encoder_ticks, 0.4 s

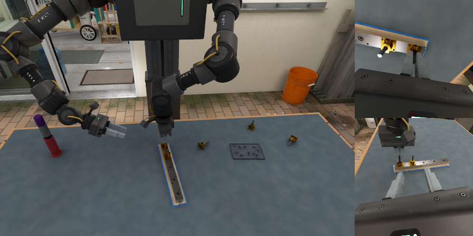R joints 49 56 -105 99 0 26 -160, 396 -186 165, 12 91 -39, 95 0 30, 46. L joints 66 -8 -119 84 -62 -20 -78, 354 -18 67, -1 1 -100, -99 -16 1, 7. Torso joints 900. Camera 1056 -33 777, -77 8 -64, 10 100 1
2604,2686,855,3172,2049,2339,232,46,2799,1961,694,3001,1337,1818,1156,7,900

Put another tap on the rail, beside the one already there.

2604,2687,855,3173,2050,2339,232,46,2796,1956,690,3003,1337,1811,1157,0,900
